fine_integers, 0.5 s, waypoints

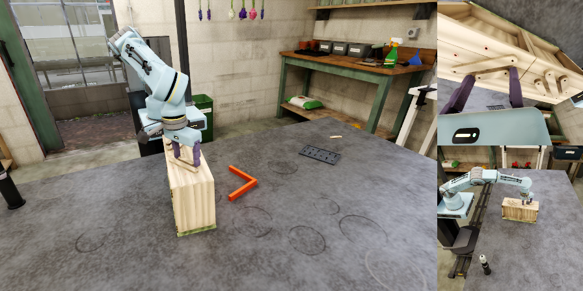R 702 -69 186, 0 1 -100, -88 -48 0, 65. Base. Camera 1272 -188 521, -81 34 -48, 40 91 -2
70194,-6921,18560,-26961,16061,66,6508,0,0,0

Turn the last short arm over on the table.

70040,-7052,21314,-26954,16062,50,6508,1,0,0
